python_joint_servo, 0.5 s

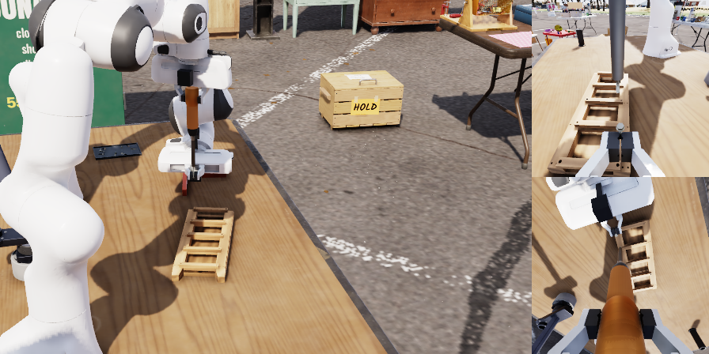R joints 28 13 30 100 -7 70 2, 414 142 354, -1 -2 -100, 85 -53 0, 34. L joints -27 27 26 140 65 76 19, 421 177 122, -26 -95 -15, -96 26 1, 2. Camera 110 -1511 940, 26 86 -43, 96 -28 2
right.servo_j([0.487, 0.223, 0.517, 1.751, -0.124, 1.215, 0.027])
right.gripper.move(0.034)
left.servo_j([-0.479, 0.478, 0.450, 2.451, 1.141, 1.335, 0.330])
left.gripper.move(0.002)

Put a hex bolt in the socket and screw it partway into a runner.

right.servo_j([0.495, 0.260, 0.520, 1.734, -0.138, 1.185, 0.006])
right.gripper.move(0.000)
left.servo_j([-0.470, 0.489, 0.468, 2.454, 1.177, 1.324, 0.309])
left.gripper.move(0.000)
